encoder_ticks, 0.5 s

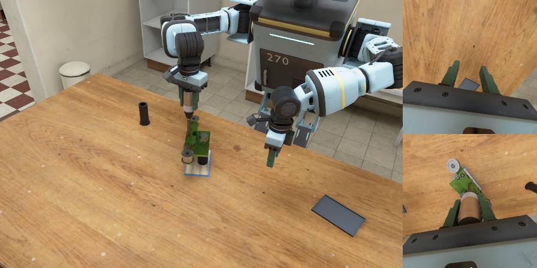R joints 115 30 -79 80 -90 101 -130, 569 -182 280, 0 0 -100, 1 -100 0, 37. L joints 128 22 -117 83 -73 71 -29, 556 127 183, -1 0 -100, -99 -10 1, 44. Torso joints 437. Base. Camera 1327 321 861, -68 -40 -61, -53 85 3
3356,2391,1144,2961,1025,3203,568,37,3505,2298,719,2993,1221,2860,1717,44,437,0,0,2048

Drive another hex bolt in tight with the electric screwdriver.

3350,2391,1141,2959,1024,3199,567,27,3505,2297,720,2991,1221,2861,1717,44,436,0,0,2048
